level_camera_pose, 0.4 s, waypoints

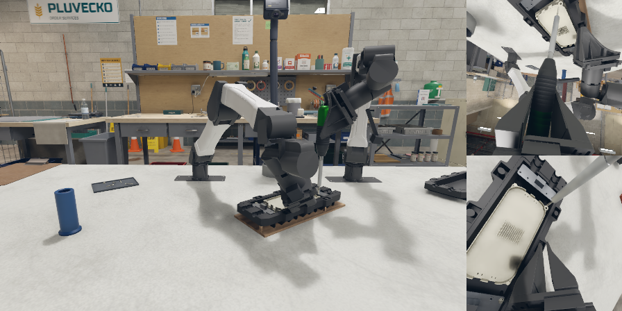R 196 255 618, 56 81 20, 83 -51 -24, 10. L 246 98 686, -83 54 13, -18 -3 -98, 35. Camera 312, 0 22 98, 100 0 0
R549564404556581520583449476010 L562524421417554513482497402035

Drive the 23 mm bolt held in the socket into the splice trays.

R549564404556580520582449476004 L562524422417554512482495402025
